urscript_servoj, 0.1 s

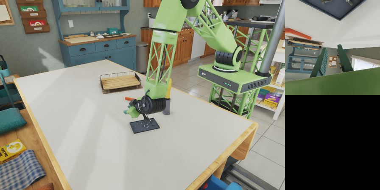R joints -16 56 113 -82 58 -36, 817 11 74, 23 -81 -53, 83 45 -33, 30. Torso joints 679. Base. Camera 1102 787 600, -39 -79 -47, -89 45 -1
servoj([-0.2851, 0.9787, 1.9732, -1.4313, 1.0208, -0.6226])
rq_move(180)
set_torso([0.679])
set_base([0.000, 0.000, 0.0000])

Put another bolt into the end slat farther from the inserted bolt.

servoj([-0.3045, 0.9747, 2.0501, -1.6384, 1.0176, -0.4610])
